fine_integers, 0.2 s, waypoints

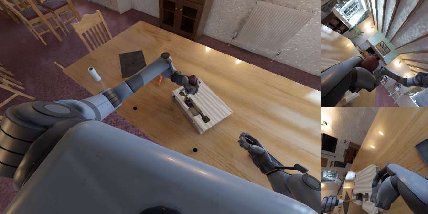R 359 -287 121, 36 93 1, 77 -29 -57, 0, tips 18 39 107, 24 50 109, 6 43 72, -13 41 64. L 434 -16 228, -91 -42 4, -42 91 -3, 0, tips 38 -59 105, 24 -37 71, 6 -35 70, -12 -32 65. Base. Head 21 62. Camera 110 23 648, 44 17 -88, 36 -93 0
35921,-28708,12083,-15875,-4938,-10352,0,1760,3917,10743,2419,5003,10869,560,4346,7236,-1319,4064,6419,43372,-1638,22765,3096,-15134,3716,0,3828,-5897,10459,2402,-3655,7086,560,-3546,6988,-1236,-3169,6522,0,0,0,3657,10858

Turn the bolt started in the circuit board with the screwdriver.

35892,-28687,12116,-15876,-4940,-10353,0,1784,3964,10721,2423,4961,10844,560,4346,7181,-1321,4063,6429,43333,-1613,22799,3139,-15205,3696,0,3648,-6435,10187,2402,-4360,5592,660,-4548,5789,-1236,-4266,5218,1,0,0,3657,10858
